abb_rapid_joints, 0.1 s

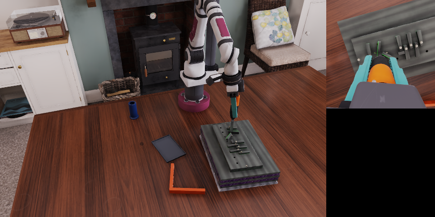R joints 0 15 109 -5 61 -86, 375 35 961, 8 16 -98, 89 -45 0, 30. Camera 1127 -416 1604, -79 17 -59, 25 97 -5
MoveAbsJ [0.3,14.9,109.0,-5.1,60.8,-86.3], vmax, fine, tool0;
g_MoveTo 29.6;

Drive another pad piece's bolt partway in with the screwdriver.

MoveAbsJ [0.2,15.1,108.9,-5.0,60.6,-86.3], vmax, fine, tool0;
g_MoveTo 0.0;
